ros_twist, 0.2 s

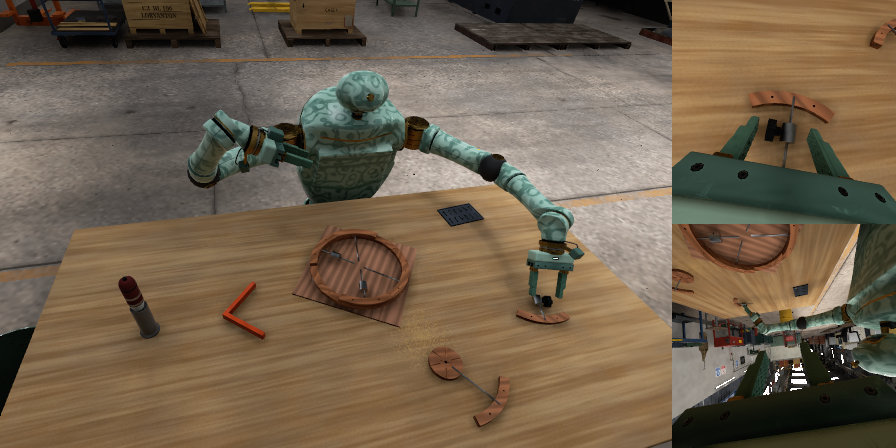R 490 -235 1130, 3 91 -42, -100 0 -8, 44. L 804 423 811, 57 -17 -81, -29 -96 0, 68. Base. Camera 1286 -383 1631, -71 22 -66, 24 97 6

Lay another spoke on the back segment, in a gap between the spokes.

right_twist: {linear: {x: 0.000, y: 0.000, z: 0.000}, angular: {x: 0.00, y: 0.00, z: 0.00}}
right_gripper: {position: 0.044}
left_twist: {linear: {x: -0.002, y: 0.003, z: -0.031}, angular: {x: 0.00, y: 0.00, z: 0.00}}
left_gripper: {position: 0.068}
cmd_vel: {linear: {x: 0.000, y: 0.000}, angular: {z: 0.00}}
